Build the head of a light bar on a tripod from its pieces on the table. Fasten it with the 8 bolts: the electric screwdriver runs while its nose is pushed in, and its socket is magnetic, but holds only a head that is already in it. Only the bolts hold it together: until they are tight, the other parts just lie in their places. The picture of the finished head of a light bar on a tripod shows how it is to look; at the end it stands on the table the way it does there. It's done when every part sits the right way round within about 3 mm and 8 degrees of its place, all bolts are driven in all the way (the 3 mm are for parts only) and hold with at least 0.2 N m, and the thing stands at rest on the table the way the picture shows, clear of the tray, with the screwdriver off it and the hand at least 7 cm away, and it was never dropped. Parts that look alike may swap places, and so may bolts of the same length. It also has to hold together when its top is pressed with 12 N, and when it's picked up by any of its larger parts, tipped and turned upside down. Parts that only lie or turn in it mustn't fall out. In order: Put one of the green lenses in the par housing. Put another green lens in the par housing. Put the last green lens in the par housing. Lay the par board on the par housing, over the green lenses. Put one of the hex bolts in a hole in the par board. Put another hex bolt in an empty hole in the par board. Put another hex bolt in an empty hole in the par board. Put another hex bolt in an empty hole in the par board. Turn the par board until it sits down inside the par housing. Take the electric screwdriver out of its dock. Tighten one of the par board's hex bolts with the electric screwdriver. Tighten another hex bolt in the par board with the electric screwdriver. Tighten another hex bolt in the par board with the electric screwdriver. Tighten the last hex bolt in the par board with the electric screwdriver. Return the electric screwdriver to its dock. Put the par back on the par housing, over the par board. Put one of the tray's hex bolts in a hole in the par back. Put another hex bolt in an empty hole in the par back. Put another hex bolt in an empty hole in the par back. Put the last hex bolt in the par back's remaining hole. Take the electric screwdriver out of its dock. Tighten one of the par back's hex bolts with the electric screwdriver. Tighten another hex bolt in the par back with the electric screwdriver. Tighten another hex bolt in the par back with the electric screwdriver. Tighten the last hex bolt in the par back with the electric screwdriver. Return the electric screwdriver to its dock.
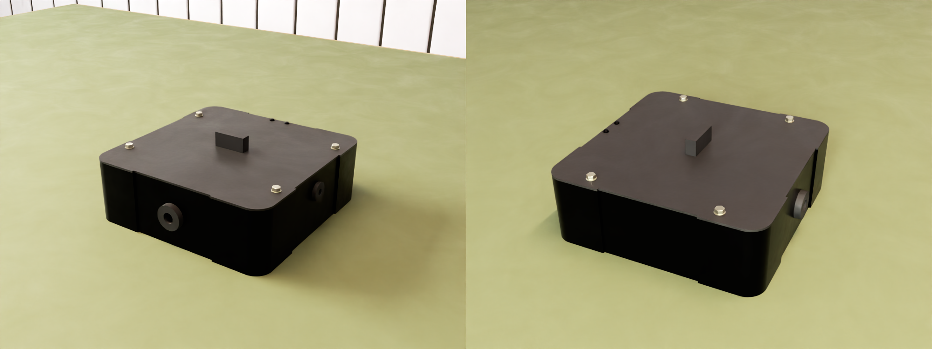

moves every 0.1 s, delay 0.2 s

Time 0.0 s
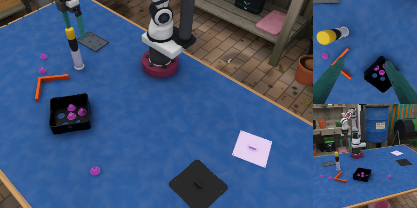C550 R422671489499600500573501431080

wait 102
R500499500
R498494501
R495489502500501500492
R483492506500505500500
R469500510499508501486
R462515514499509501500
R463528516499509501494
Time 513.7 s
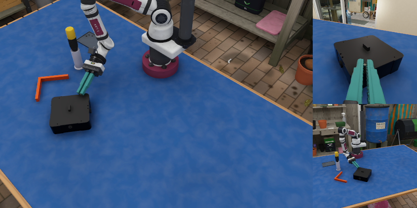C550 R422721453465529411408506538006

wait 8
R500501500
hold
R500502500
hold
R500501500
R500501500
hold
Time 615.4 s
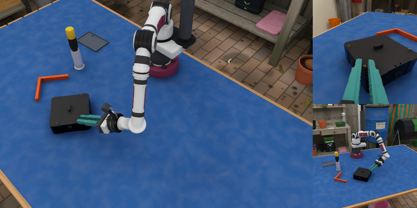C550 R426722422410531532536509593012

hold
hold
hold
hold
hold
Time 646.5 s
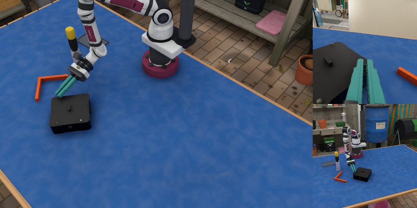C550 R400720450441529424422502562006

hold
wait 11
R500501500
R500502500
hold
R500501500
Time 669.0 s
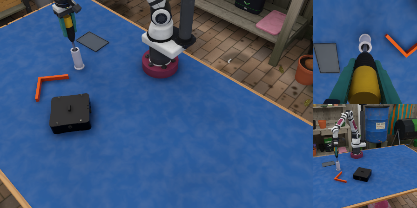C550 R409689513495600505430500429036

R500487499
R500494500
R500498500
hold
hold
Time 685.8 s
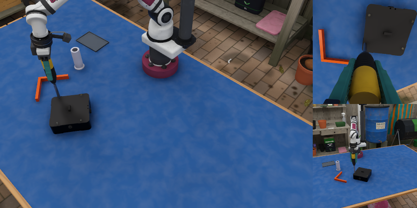C550 R401693452490600498517500402036

R499499500
R500499499
R501499499
R502499500
hold
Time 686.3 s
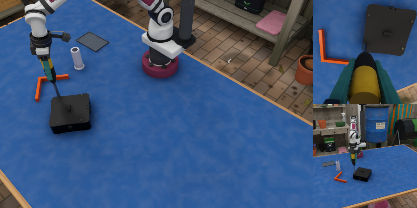C550 R401693453491600498517499402036

hold
hold
hold
hold
hold
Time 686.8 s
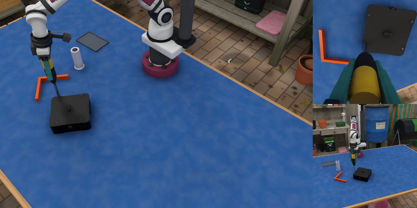C550 R401693453491600498517500402036

hold
hold
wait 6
R501500500
R500502500
R500505500
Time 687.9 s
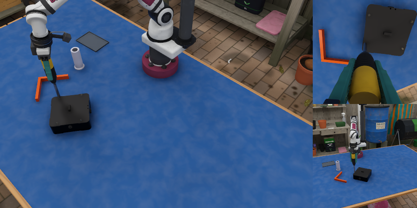C550 R401693453491600498517500402036

R500507500
R500506500
hold
hold
R501503500
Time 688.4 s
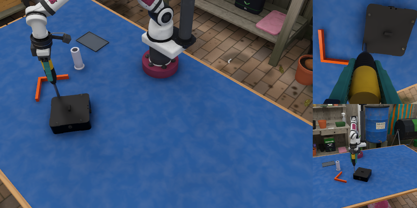C550 R401694452491600498517500402036

hold
hold
R501504500
hold
hold
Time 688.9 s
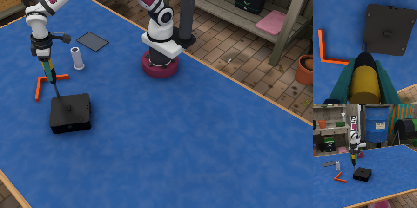C550 R401694452490600498517500402036

R501504500
hold
R501505500
hold
hold
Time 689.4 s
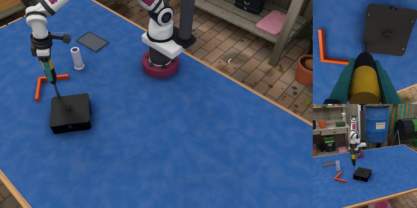C550 R401694452490600498517500402036

hold
hold
hold
hold
R501504500
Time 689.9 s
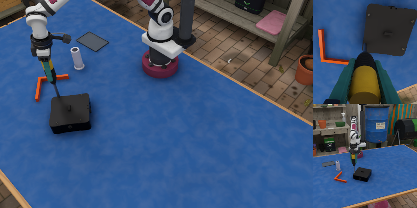C550 R401694452490600498517500402036

hold
hold
R501505500
hold
hold
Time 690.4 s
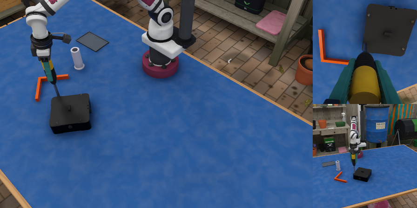C550 R401694452490600498517500402036

R501504500
hold
hold
R501505500
hold
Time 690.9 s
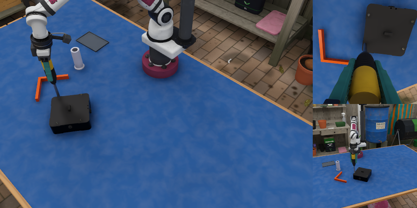C550 R401694452490600498517500402036

hold
hold
hold
hold
hold
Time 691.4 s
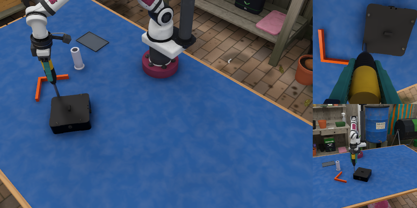C550 R401694452490600498517500402036

hold
hold
hold
hold
hold
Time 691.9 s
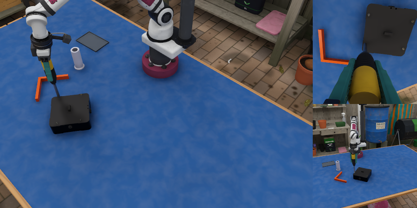C550 R401694452490600498517500402036

hold
hold
hold
hold
hold
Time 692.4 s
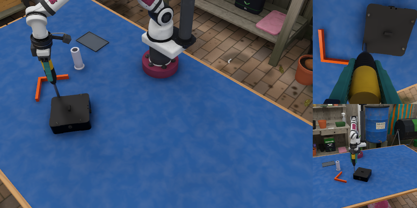C550 R401694452490600498517500402036

hold
hold
hold
hold
hold
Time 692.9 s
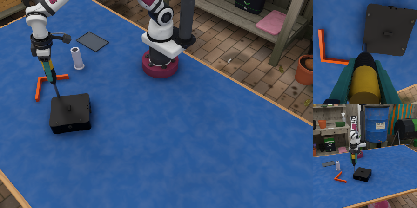C550 R401694452490600498517500402036

hold
hold
hold
hold
hold
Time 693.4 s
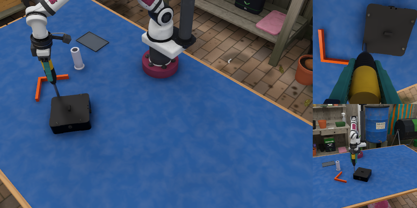C550 R401694452490600498517500402036

hold
hold
hold
hold
hold
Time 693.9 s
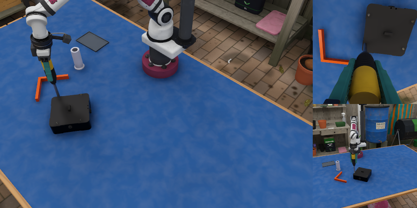C550 R401694452490600498517500402036

hold
R501504500
R501501500
R501499500
R501499500
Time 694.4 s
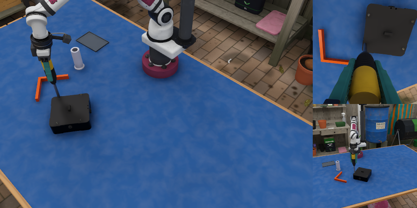C550 R401694452490600498517500402036

hold
R500501498
hold
R502501498
R502501500
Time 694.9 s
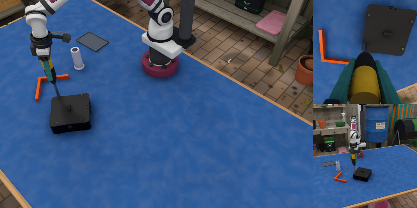C550 R401693452491600498517500402036

R502501501
R501501502
R499502501
R499502500
R499501498
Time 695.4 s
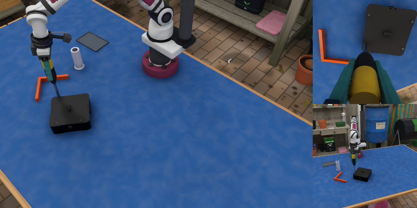C550 R401693452490599498517500402036

R500501498
R501501499
R502501500
hold
hold
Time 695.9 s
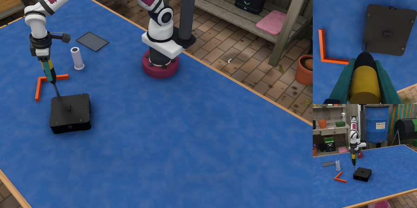C550 R401693452491600499517500402036

hold
hold
hold
hold
hold
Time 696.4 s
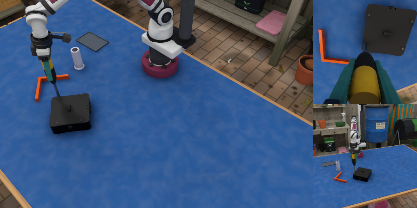C550 R401693452490600499517500402036

hold
hold
hold
hold
hold
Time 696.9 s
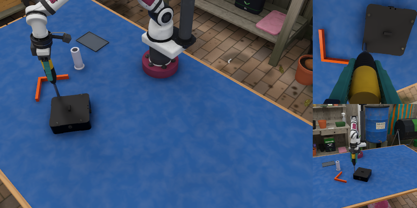C550 R401693452490600499517500402036

hold
hold
R501503500
hold
R500503500
R500503499
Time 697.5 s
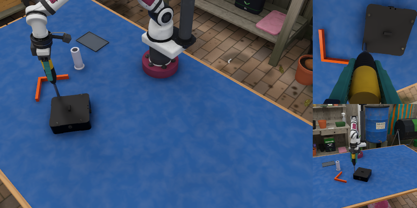C550 R401693452490600499517500402036

R501504499
hold
R501503500
R500504500
hold
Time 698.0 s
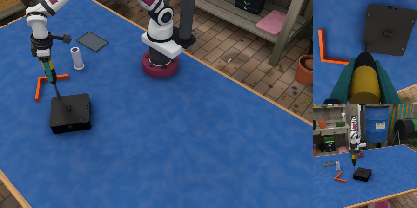C550 R401694452490600499517501402036

hold
hold
hold
R501504500
hold
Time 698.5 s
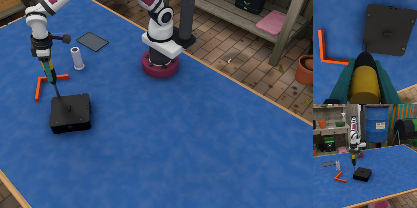C550 R401694452491600499517500402036

hold
hold
hold
hold
hold
